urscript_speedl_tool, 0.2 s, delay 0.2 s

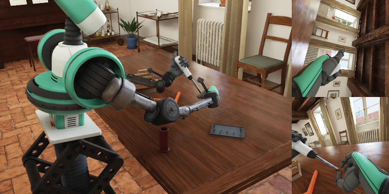R 269 623 1379, -41 53 74, 77 -23 59, 5, tips 18 32 107, 18 61 108, 6 43 74, -10 40 66, -21 39 60. L 191 422 1462, 60 -80 -5, -33 -19 -92, 0, tips 69 -94 79, 21 -36 78, 5 -29 67, -11 -27 63, -27 -33 69. Base. Camera 706, -2 41 91, 100 4 0

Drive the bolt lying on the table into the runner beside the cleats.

speedl(in_tool([-0.101, -0.071, -0.120, -0.03, -0.45, 0.24]), a=5) # right
rq_move(246) # right
set_thumb([0.000, 0.000, 0.000]) # right
set_index([0.002, -0.005, 0.001]) # right
set_middle([0.000, 0.000, 0.000]) # right
set_ring([0.000, 0.000, 0.000]) # right
set_little([0.000, 0.000, 0.000]) # right
speedl(in_tool([0.097, -0.057, -0.004, 0.09, -0.13, 0.11]), a=5) # left
rq_move(255) # left
set_thumb([0.000, 0.000, 0.000]) # left
set_index([0.000, 0.000, 0.000]) # left
set_middle([0.000, 0.000, 0.000]) # left
set_ring([0.000, 0.000, 0.000]) # left
set_little([0.000, 0.000, 0.000]) # left
set_base([0.000, 0.000, 0.00])
